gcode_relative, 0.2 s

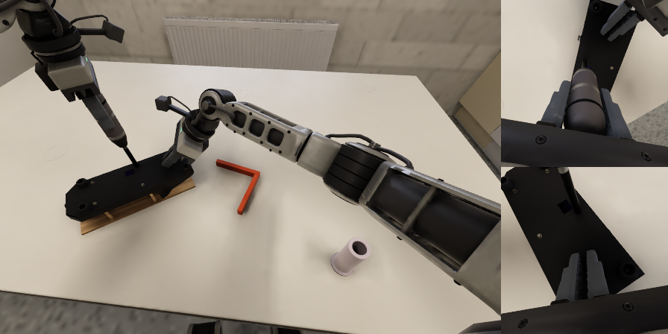R 498 160 78, 0 69 -72, 100 1 1, 8. L 497 244 219, 1 -1 -100, -91 -42 -1, 35. Base. Head -6 50. Camera 115 -9 484, 64 -7 -77, -10 -99 0

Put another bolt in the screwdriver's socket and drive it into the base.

T1 G91 G1 X0.0 Y0.0 Z0.0 A0.0 B0.0 C0.0 S9.1
T2 G91 G1 X0.0 Y0.0 Z0.0 A0.0 B0.0 C0.0 S25.1
